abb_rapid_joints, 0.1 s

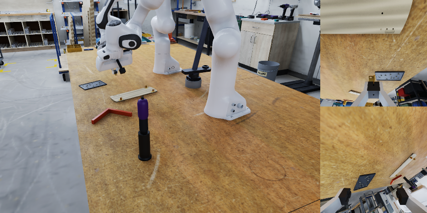R joints 0 1 -18 153 48 49 -97, 422 -403 126, 1 58 -82, -64 63 44, 80. L joints 40 21 6 127 32 21 -61, 467 -68 129, 0 -33 -95, 98 19 -7, 0. Camera 692 1173 509, -33 -84 -44, -93 37 0
T_ROB_R: MoveAbsJ [-0.1,1.4,-17.8,153.0,48.1,48.8,-96.9], vmax, fine, tool0;
T_ROB_R: g_MoveTo 80.0;
T_ROB_L: MoveAbsJ [40.5,21.5,6.0,126.6,31.6,21.1,-60.6], vmax, fine, tool0;
T_ROB_L: g_MoveTo 0.0;

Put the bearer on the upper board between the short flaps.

T_ROB_R: MoveAbsJ [-2.2,3.4,-20.2,152.4,41.7,43.7,-85.5], vmax, fine, tool0;
T_ROB_L: MoveAbsJ [39.3,22.7,5.8,126.5,24.1,22.1,-71.0], vmax, fine, tool0;
